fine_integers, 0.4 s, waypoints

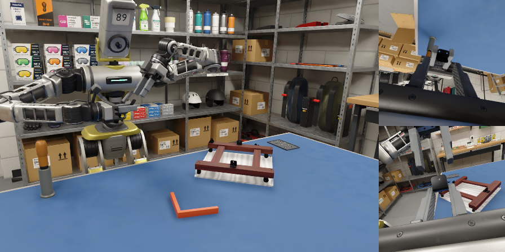R 391 -42 293, -8 100 0, 100 8 0, 25. L 386 -5 344, 5 -59 -80, 100 9 0, 42. Base. Camera 1395 -386 507, -83 49 -26, 51 86 1
39136,-4195,29258,-11461,-12429,-11503,2522,38643,-474,34396,17613,19257,-5858,4167,0,0,0

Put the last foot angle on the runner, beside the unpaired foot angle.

39140,-4181,29242,-11486,-12427,-11490,2260,39019,-2682,31904,17780,19412,-5633,4167,3,2,-1
